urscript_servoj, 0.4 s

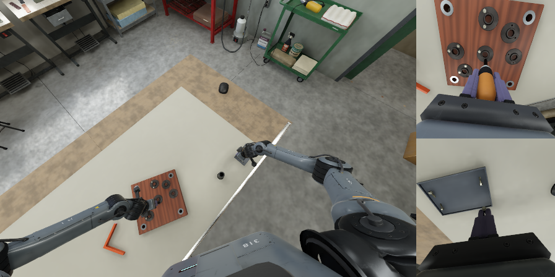R joints 20 43 -64 74 -32 -27 60, 387 -298 57, 19 10 -98, -48 88 0, 3. L joints 59 57 -122 109 -36 -33 -52, 248 306 155, 1 0 -100, -4 -100 0, 31. Torso joints 676. Base. Camera 213 -17 1023, 35 -11 -93, -30 -95 0
servoj([0.3465, 0.7564, -1.1172, 1.2874, -0.5541, -0.4739, 1.0410]) # right
rq_move(248) # right
servoj([1.0351, 1.0018, -2.1351, 1.9087, -0.6209, -0.5682, -0.9051]) # left
rq_move(170) # left
set_torso([0.676])
set_base([0.000, 0.000, 0.0000])

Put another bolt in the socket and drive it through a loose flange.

servoj([0.3528, 0.8080, -1.2299, 1.4058, -0.4014, -0.4477, 0.7382]) # right
rq_move(255) # right
servoj([1.0639, 1.0253, -2.1172, 1.9729, -0.6706, -0.5849, -0.8700]) # left
rq_move(254) # left
